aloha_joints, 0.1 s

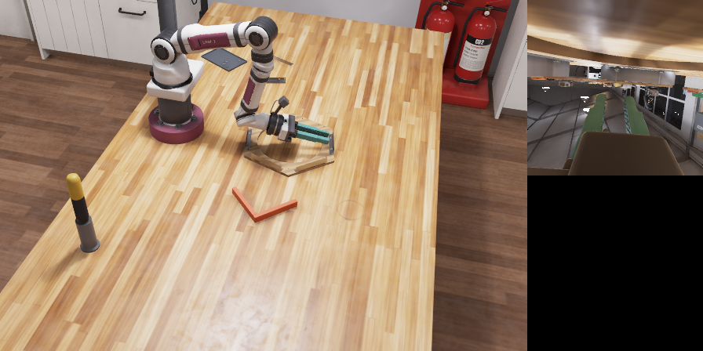R joints 9 64 131 125 110 -41, 466 6 57, 95 18 -24, -19 98 0, 22. Camera 603 -1361 1107, -17 73 -66, 97 25 2
[0.164, 1.120, 2.289, 2.187, 1.921, -0.710, 0.28]

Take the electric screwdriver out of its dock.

[0.200, 1.109, 2.317, 2.144, 1.937, -0.733, 0.28]
